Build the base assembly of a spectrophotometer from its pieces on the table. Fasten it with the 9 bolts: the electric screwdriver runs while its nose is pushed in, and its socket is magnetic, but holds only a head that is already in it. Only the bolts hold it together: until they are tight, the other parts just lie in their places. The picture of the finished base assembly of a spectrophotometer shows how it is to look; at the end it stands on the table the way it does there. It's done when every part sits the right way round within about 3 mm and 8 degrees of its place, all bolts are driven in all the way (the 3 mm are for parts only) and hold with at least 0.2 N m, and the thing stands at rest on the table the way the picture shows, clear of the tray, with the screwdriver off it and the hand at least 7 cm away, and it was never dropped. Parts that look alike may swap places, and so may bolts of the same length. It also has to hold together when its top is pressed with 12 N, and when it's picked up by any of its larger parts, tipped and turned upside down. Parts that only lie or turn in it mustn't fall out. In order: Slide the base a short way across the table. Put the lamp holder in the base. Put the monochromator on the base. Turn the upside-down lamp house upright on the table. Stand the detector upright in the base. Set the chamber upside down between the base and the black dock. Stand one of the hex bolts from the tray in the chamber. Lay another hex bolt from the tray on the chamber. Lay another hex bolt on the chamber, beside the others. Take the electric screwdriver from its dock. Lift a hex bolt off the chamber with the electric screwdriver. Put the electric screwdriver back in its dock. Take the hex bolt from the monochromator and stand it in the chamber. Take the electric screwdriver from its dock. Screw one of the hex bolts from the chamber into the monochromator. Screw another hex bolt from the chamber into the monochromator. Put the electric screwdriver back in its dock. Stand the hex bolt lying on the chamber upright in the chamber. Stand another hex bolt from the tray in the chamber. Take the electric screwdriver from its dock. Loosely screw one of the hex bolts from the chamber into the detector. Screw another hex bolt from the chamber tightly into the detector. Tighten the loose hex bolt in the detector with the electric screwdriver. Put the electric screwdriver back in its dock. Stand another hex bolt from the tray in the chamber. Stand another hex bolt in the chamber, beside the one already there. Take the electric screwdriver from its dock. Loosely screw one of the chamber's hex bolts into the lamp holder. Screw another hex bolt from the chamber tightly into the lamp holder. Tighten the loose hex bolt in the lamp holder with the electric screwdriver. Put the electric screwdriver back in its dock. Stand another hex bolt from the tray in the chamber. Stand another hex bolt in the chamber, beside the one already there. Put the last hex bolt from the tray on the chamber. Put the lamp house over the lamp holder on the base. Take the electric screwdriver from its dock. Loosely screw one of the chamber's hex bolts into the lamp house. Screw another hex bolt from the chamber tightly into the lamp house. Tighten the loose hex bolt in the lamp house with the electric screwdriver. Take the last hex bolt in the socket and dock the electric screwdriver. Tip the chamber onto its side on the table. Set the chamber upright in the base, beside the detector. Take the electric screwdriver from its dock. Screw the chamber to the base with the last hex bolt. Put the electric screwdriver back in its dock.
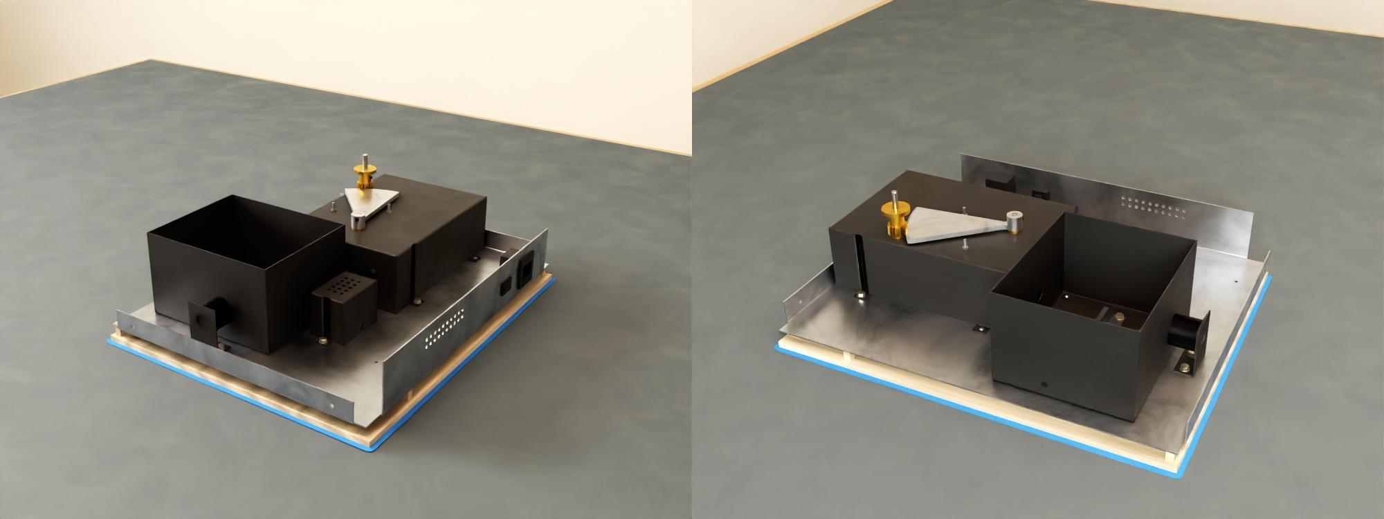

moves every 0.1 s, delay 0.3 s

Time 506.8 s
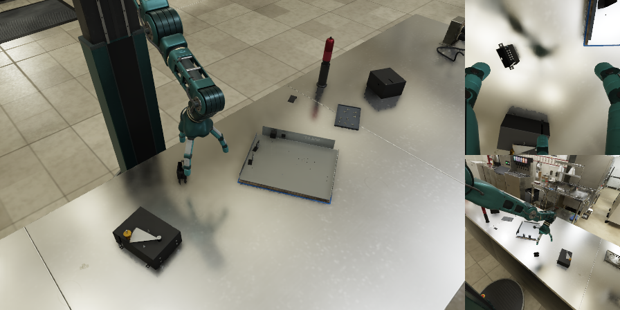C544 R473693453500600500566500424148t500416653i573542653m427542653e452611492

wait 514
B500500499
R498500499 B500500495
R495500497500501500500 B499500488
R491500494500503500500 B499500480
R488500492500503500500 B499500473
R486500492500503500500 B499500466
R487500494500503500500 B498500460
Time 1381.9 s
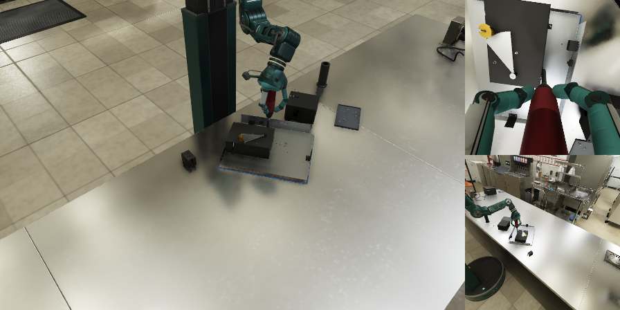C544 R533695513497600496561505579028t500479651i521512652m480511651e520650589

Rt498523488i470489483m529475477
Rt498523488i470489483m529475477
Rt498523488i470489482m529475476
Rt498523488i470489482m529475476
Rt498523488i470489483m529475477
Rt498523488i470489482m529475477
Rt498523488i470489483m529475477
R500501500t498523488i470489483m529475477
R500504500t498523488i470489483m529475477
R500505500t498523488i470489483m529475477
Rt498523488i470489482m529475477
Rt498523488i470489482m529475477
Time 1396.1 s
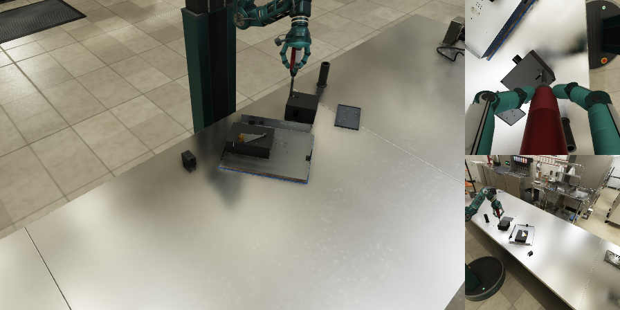C544 R559681559499600497502503600028t500479651i521512652m480511651e514655614

Rt498522488i469490482m528475477
R497501502t498522488i469490483m528475478
R497501502500500500500t498522488i469490483m528475478
Rt498522488i469490483m528475478
Rt498522488i469490482m528475477
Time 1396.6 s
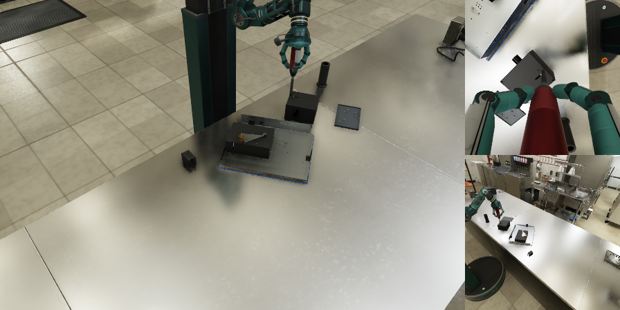C544 R559681559499600497503503600028t500479651i521512652m480511651e513655614

Rt498522488i469490482m528475477
Rt498522488i469490483m528475478
Rt498522488i469490483m528475478
Rt498522488i469490482m528475477
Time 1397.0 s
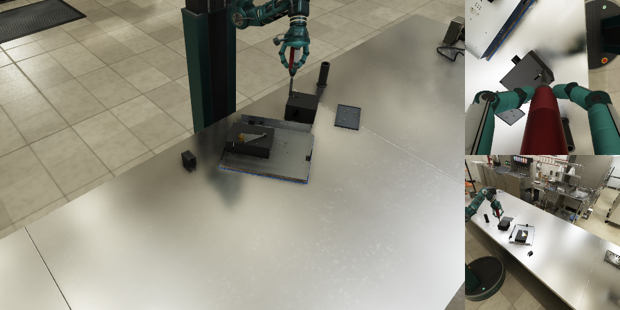C544 R559681560500600496503504600028t500479651i521512652m480511651e513655615

Rt498522488i469490482m528475477
Rt498522488i469490483m528475478
Rt498522488i469490483m528475478
Rt498522488i469490483m528475478
Rt498522488i469490482m528475477
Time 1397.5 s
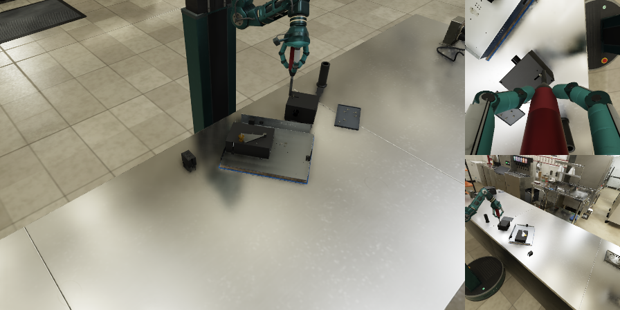C544 R558681560499600496503504600028t500479651i521512652m480511651e513655615

Rt498522488i469490482m528475477
Rt498522488i469490483m528475478
Rt498522488i469490483m528475478
Rt498522488i469490483m528475478
Rt498522488i469490482m528475477
Rt498522488i469490482m528475477
Rt498522488i469490483m528475478
R499502500t498522488i469490483m528475478
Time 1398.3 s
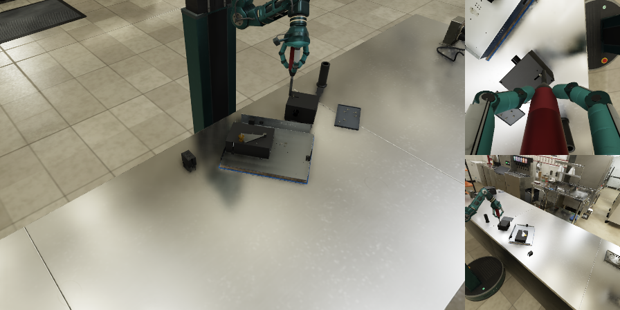C544 R558681560499600496503504600028t500479651i521512652m480511651e513655615

R499504500t498522488i469490483m528475478
Rt498522488i469491483m528475478
R500503500t498522488i469491482m528475478
Rt498522488i469490482m528475477
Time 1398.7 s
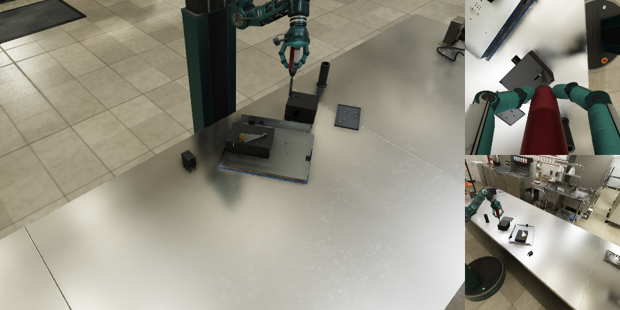C544 R558682560500600496502504600028t500479651i521512652m480511651e512655615

Rt498522488i469491482m528475478
Rt498522488i469491483m528475478
Rt498522488i469491482m528475478
Rt498522488i469491482m528475478
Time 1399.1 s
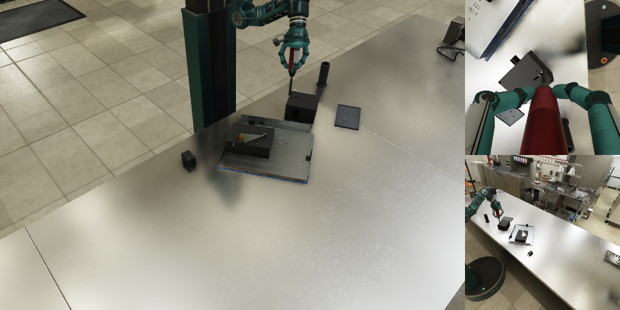C544 R558682560499600497502503600028t500480651i521512652m480511651e512655615

Rt498522488i469491483m528475478
Rt498522488i469491483m528475478
R502501499t498522488i469491483m528475478
R504500498t498522488i469491483m528475478
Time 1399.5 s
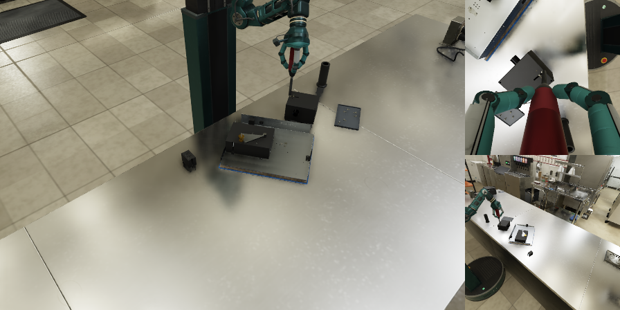C544 R558682560500600497502503600028t500480651i521512652m480511651e512655615

R503499498t498522488i469491483m528475478
R501498499t498522488i469491483m528475478
R500494500t498522488i469491482m528475477
R500490500t498522488i469491482m529475477
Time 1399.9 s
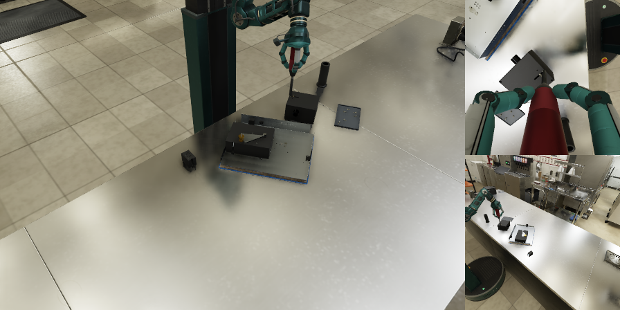C544 R559682559499600497502503600028t500479651i521512652m480511651e513655614

R500489500t498522488i469491482m528475477
R497488501t498522488i469491482m528475477
R490486503t498522488i469491483m529475477
R488488504t498522488i469491483m529474477
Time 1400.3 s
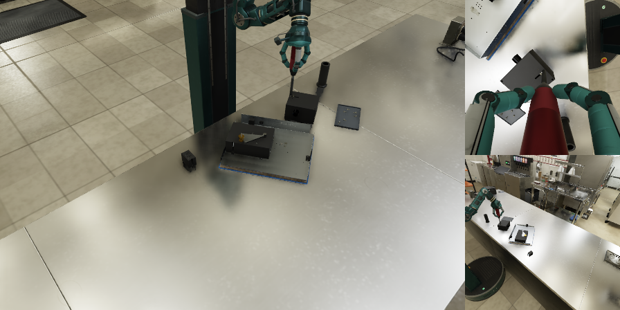C544 R559680559499600497502503600028t500479651i521512652m480511651e514655613

R492493503t498522488i469491483m529474477
Rt498522488i469491482m528475477
Rt498522488i469491482m528475477
Rt498522488i469491482m528475477
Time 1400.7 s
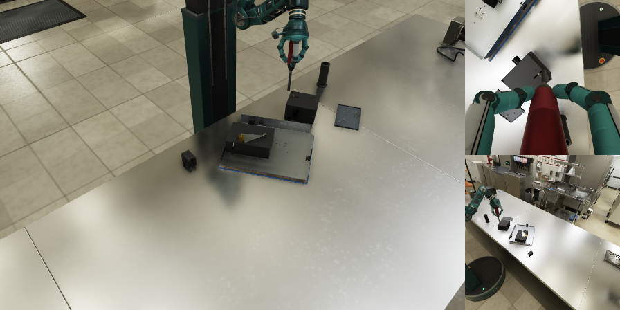C544 R556675561499600497502503600028t500479651i521512652m480511651e513655614

Rt498522488i469491483m529474477
Rt498522488i469491483m529474477
R500499500t498522488i469491482m528475477
Rt498522488i469491482m528475477
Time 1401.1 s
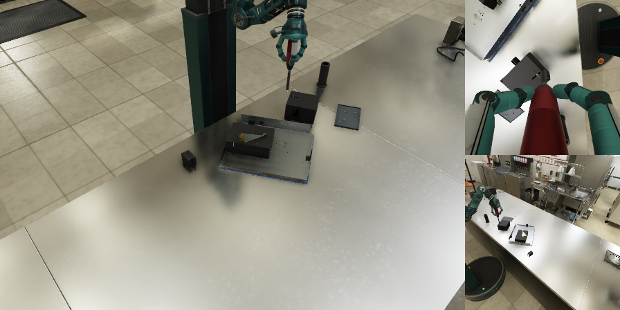C544 R556675561499600497502503600028t500479651i521512652m480511651e513655614

Rt498522488i469491482m528475477
Rt498522488i469491483m529474477
Rt498522488i469491483m529474477
Rt498522488i469491482m528475477
Rt498522488i469491482m528475477
